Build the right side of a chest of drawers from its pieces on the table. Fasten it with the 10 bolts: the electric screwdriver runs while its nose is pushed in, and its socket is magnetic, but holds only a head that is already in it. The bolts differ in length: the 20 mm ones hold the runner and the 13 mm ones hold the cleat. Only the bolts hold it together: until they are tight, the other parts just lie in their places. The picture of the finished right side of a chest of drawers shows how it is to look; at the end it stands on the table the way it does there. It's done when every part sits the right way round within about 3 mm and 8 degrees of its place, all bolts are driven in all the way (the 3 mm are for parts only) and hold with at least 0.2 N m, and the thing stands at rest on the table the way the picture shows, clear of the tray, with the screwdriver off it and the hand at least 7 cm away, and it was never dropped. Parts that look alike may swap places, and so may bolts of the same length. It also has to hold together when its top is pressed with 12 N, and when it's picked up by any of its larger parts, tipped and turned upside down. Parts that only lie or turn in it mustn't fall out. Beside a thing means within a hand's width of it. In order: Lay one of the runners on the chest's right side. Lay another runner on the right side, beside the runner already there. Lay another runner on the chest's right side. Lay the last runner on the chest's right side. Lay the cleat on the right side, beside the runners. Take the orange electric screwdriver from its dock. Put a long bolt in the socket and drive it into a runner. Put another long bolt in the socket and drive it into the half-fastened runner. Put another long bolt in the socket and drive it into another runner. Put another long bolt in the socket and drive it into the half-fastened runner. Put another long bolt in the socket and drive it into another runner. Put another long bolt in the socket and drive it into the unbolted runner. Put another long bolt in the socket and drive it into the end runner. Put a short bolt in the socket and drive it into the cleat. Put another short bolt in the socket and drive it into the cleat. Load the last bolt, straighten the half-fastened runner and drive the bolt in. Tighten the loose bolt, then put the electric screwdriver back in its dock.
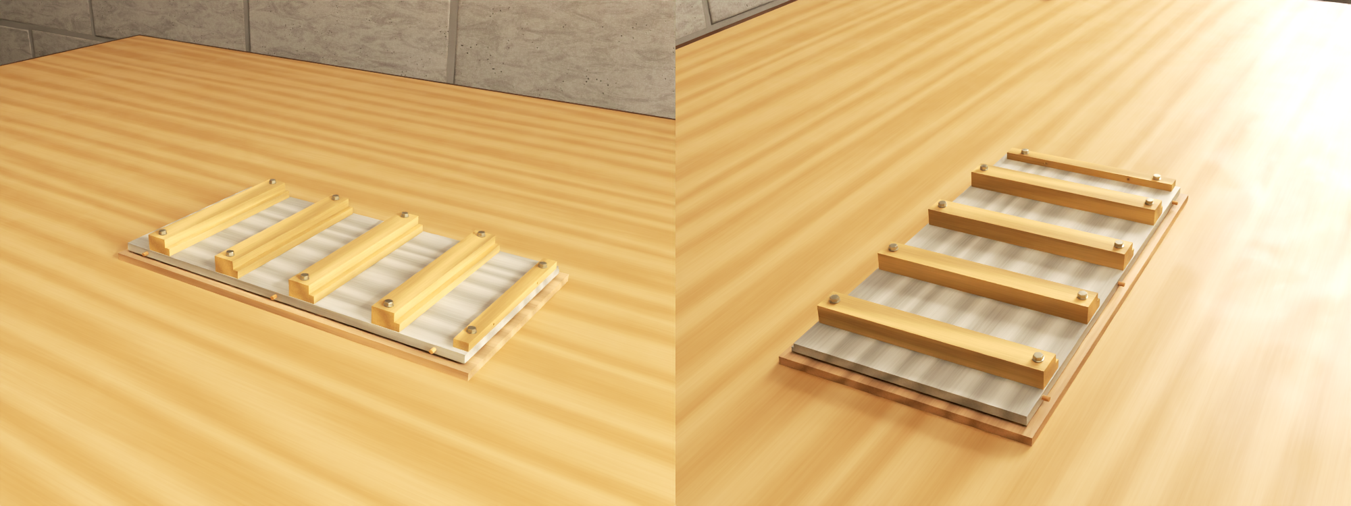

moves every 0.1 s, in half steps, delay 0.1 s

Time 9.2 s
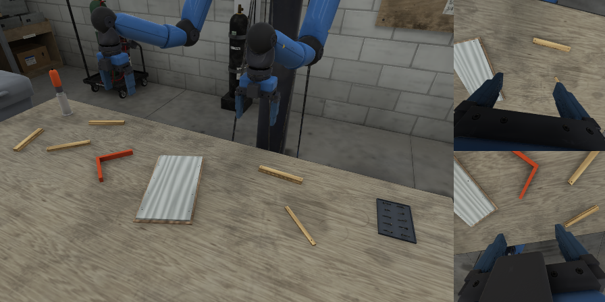C536 R402606489501600501409500542094e457569542 L518606439500600500591500458094e564573499

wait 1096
R500500500500500500470
R495502507500504500500
R488506517500510500500
R478514530500520500500
R465522543500532500500
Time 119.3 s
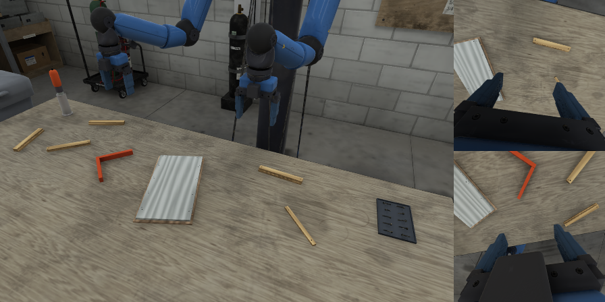C536 R401607490501600501411500545083e457570543 L518607439500600500591500458094e564573499

R455526556500540500500
R449530565500546500500
R448532566500548500500
R448532566501548502500
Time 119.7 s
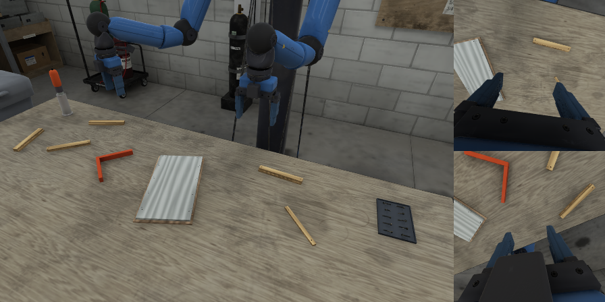C536 R391613502501600501428500569064e454570548 L518606439500600500591500458094e564573499

R446532570501550502500
R444532572500550500500
R443534570498548501500
R442536568500548503500
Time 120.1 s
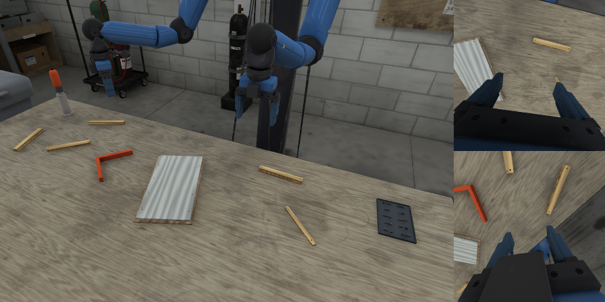C536 R379620518502600501459500591064e450570553 L518606439500600500591500458094e564573499

R448532563501544502500
R456524555501538502500
R470518539501528502500
R480510523500518500500
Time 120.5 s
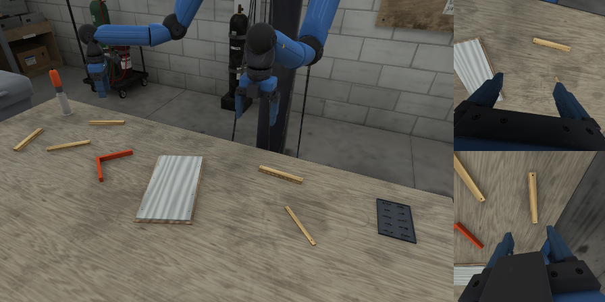C536 R368628532501600500492500600064e443567557 L517606439500600500591500458094e564573499

R491504512500508500500
R497500505
hold
hold
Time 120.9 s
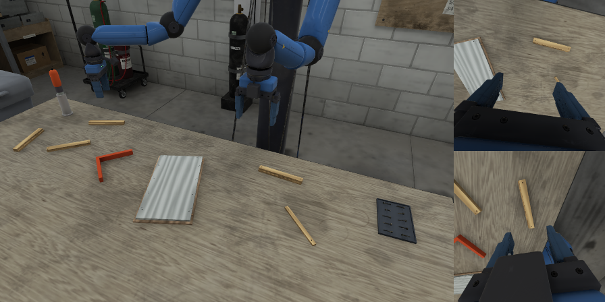C536 R365629535501600500500500600064e441566558 L518607439500600500591500458094e564573499

hold
R502502499
R500510500e500512500 L500510500e500512500
R500526500e500528500 L500526500e500528500
R500540500e500544500 L501542502e500544500
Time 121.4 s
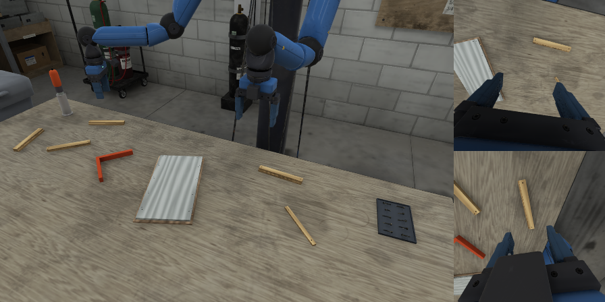C536 R365631535501600501500499600064e441567558 L518608439500600500591500458094e564574499

R500550500e500554500 L500550500e500552500
R500556500e500560500 L500556500e499560498
R500556500e500564500 L500556500e499564498
R500552500e500566500 L501552502e498566497
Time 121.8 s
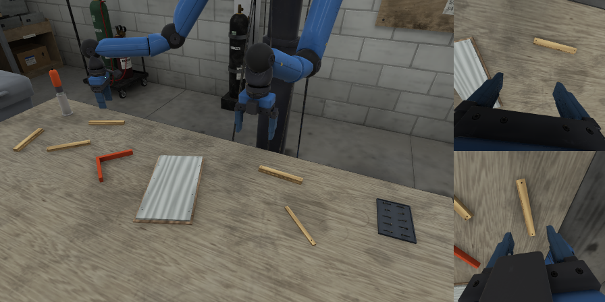C536 R365643535501600500500500600064e441576558 L518620439500600500591500458094e565584499

R500542500e500562500 L500542500e496560495
R500530500e499552498 L500528500e496550495
Re499534498 L500512500e496532495
hold
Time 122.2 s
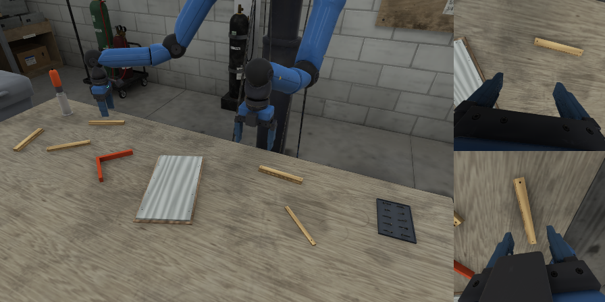C536 R365652535501600501500499600064e441586558 L518629439500600500591500458094e565594499

hold
hold
hold
hold
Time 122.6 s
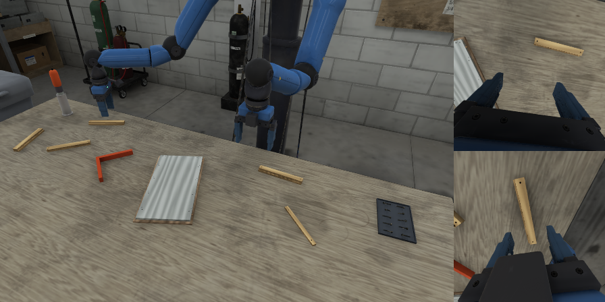C536 R365652535501600501500499600064e441588558 L518629439500600500591500458094e564595499

hold
hold
R500500500
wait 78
R498504501500500500478
R496510501
R492520499
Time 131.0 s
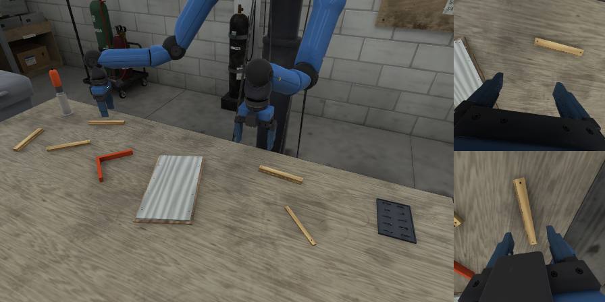C536 R365652535501600501500499600064e441588558 L518629439500600500591500458094e564596499

R486534498
R483540498
R483538498
R489534499
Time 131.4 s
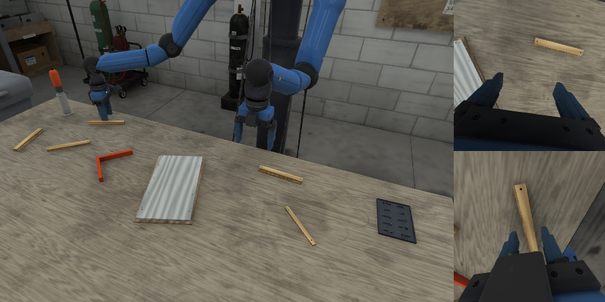C536 R362659535501600501500499600042e437585557 L518629439500600500591500458094e564596499

R496526501
R498518501
R500512500
R500506500
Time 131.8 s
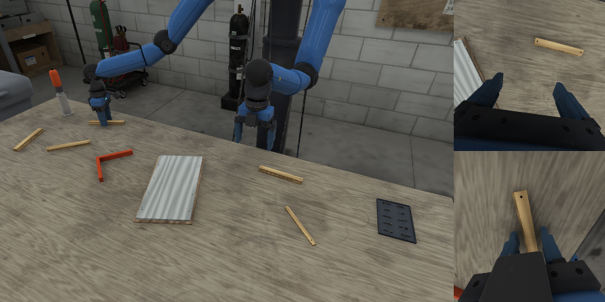C536 R361665535501600501500499600042e433582556 L518629439500600500591500458094e564596499

hold
hold
R500500500500500500460
R500500500500500500460
R500500500500500500460
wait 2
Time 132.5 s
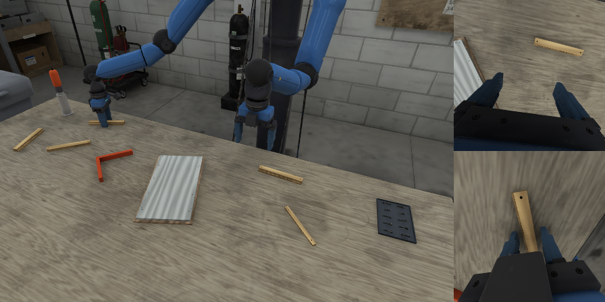C536 R361666535501600500500500600042e432581556 L518629439500600500591500458094e564596499

R500500500500500500469
hold
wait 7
R500496500
R501488502
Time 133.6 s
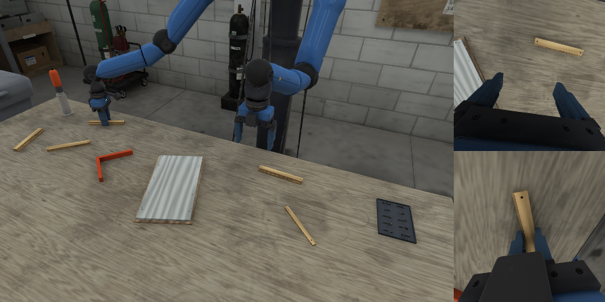C536 R361666535501600500500500600021e432581556 L518629439500600500591500458094e564596499

R500474500
R503460498500498500500
R513452487500488500500
R525452473500476500500
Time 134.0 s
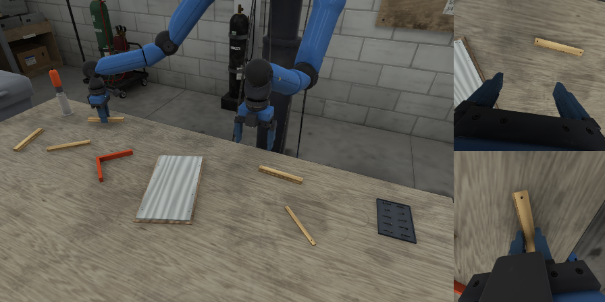C536 R361661534501600500500500600021e435583557 L517629439500600500591500458094e564596499

R539464456500462500500
R553482441500448500500
R563494431502438499500
R567498427500432497500
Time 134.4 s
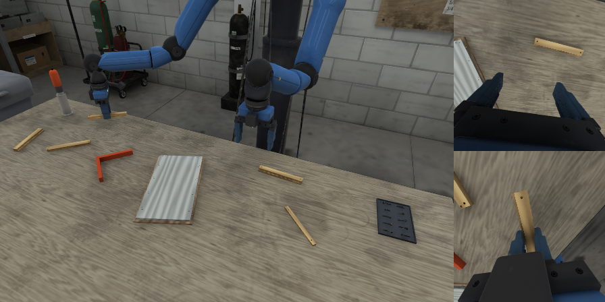C536 R369653525500600500471500596021e443589555 L518629439500600500591500458094e564596499

R569500426499430498500
R568500424500430500500
R569498423500432500500
R571498422499432498500
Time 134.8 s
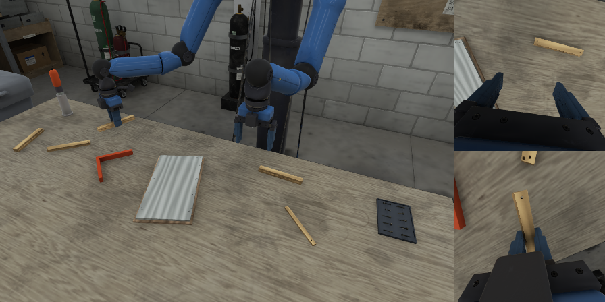C536 R384653508500600501426500568021e452592550 L518629439500600500591500458094e564596499

R569500423499432498500
R568500424499432498500
R567500427500430500500
R569500429500430500500
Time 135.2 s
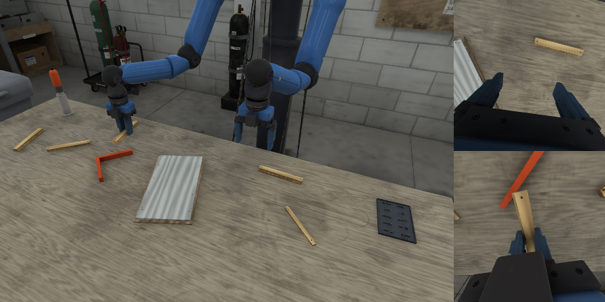C536 R399653491501600501402501521021e458593545 L518629439500600500591500458094e564596499

R569498426499432498500
R570498425499432498500
R570500425500432500500
R570500425500430500500
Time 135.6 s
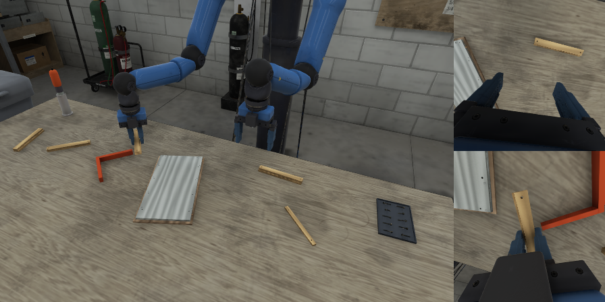C536 R415653474501600501406501467021e463592538 L518629439500600500591500458094e564596499

R569500426499430498500
R567500427499432498500
R568500424497432500500
R568500424497432500500
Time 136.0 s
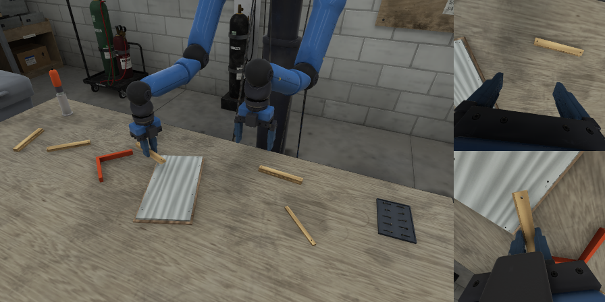C536 R430653458500600502436502423021e466588528 L518629439500600500591500458094e564596499

R564500429500436500500
R558500434500442500500
R545498450499456498500
R531498468499472498500
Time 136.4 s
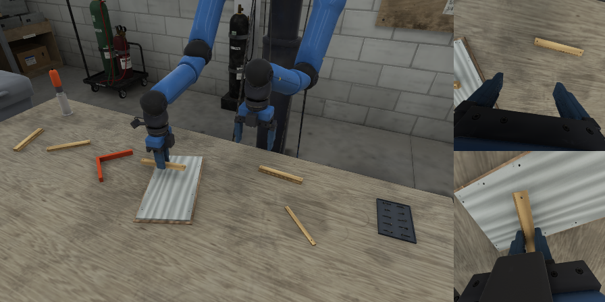C536 R444653442500600502480502402021e470580515 L518629439500600500591500458094e564596499

R516498485498484501500
R506498495
hold
hold
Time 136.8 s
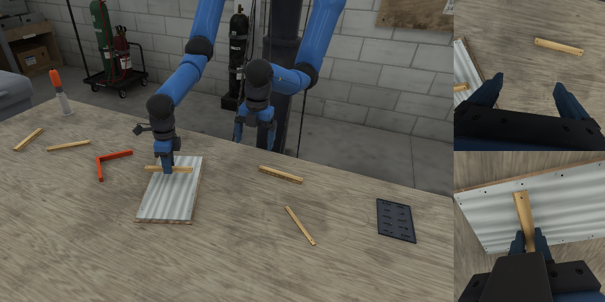C536 R449653437500600501495501400021e471577512 L518629439500600500591500458094e564596499

hold
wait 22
R502500499
R506506498
R512512499
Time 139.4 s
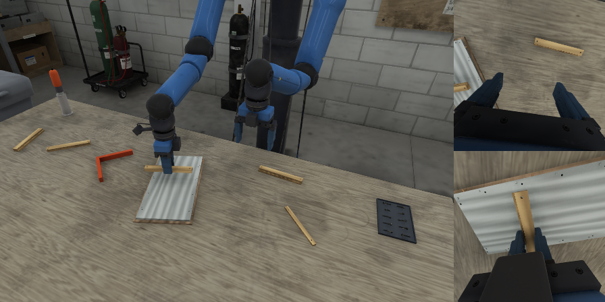C536 R449653437500600501495501400021e471577512 L518629439500600500591500458094e564596499

R517524499
R519530498498500501500
R514530499
R507526499
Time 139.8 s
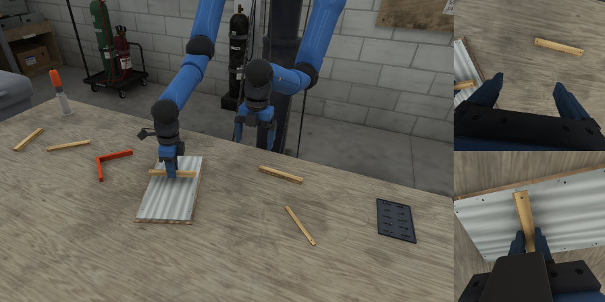C536 R452658436499600501495501400021e472576510 L518629439500600500591500458094e564596499

R501516502
R500508500
R498506501
R498508501
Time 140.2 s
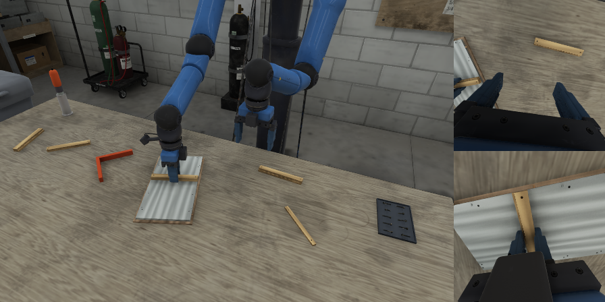C536 R453662436499600501495501400021e472574509 L518629439500600500591500458094e564595499

hold
R498510501
hold
hold
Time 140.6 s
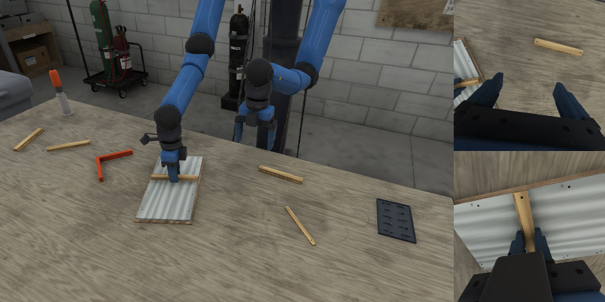C536 R453662436500600501495501400021e472574508 L518629439500600500591500458094e564595499

hold
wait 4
R500508503
R500504503
R500504503500498503500
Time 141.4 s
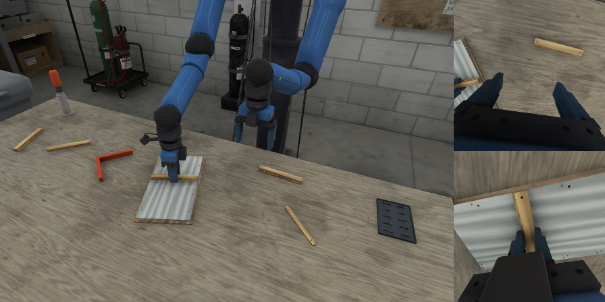C536 R453662436500600500495500400021e472574508 L518629439500600500591500458094e564596499

hold
hold
hold
R498504504
R498504504501498502500
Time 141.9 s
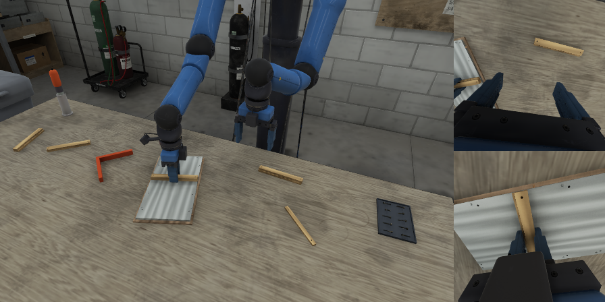C536 R453662436499600500495500400021e472575509 L518629439500600500591500458094e564596499

R498506504
R500504500
R500506500
R500508500
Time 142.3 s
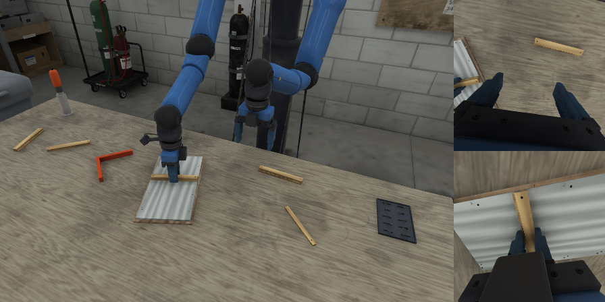C536 R452662437499600500496500400021e472575509 L518629439500600500591500458094e564596499

hold
hold
hold
hold
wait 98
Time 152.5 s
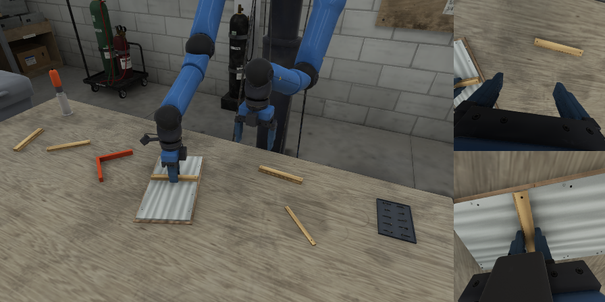C536 R452662437499600500496500400021e472574508 L518629439500600500591500458094e564596499

hold
R503508500 L502504499500496500470
R508508501 L507508499500486500500
R518508504 L514516502500472500500
R532508505500500500500 L525524506500456500500
R546506507 L535532508500442500500
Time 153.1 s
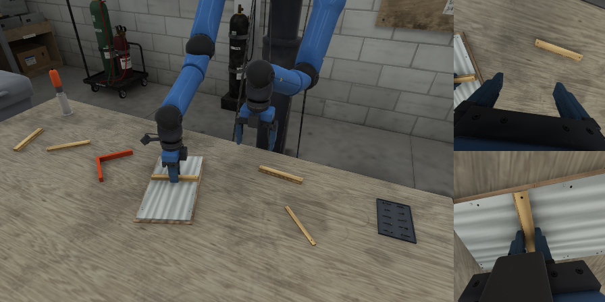C536 R453662437498600500496500400021e473575509 L519631439500600500595499469094e566596500

R550506509 L539538510500430500500
R550506509 L540540512500424500500
R551506511502500499500 L541542511500422500500
R551506511 L540542512500422500500
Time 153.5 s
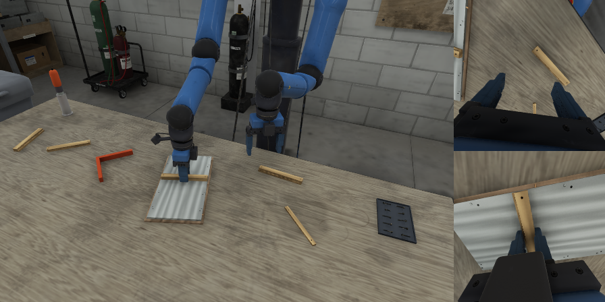C536 R462662437498600500495500400021e478580513 L527639442501600500598499520079e572599505

R551506511 L540540512500422500500
R554506511 L539538510500428500500
R554504511 L536534510500436500500
R554504511 L527526509500450500500
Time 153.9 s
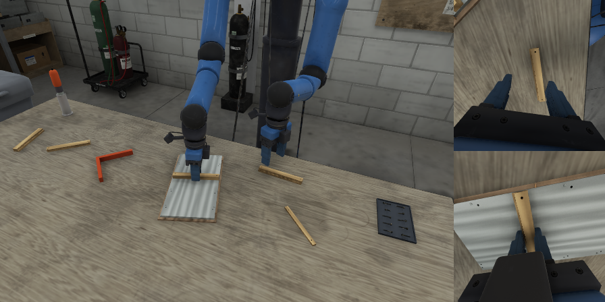C536 R472662439498600500495500400021e482583516 L536648444501600500570499571064e577601511

R551506511 L519516505498466501500
R551506511 L511508501498480501500
R551506511 L506502501
R546506510
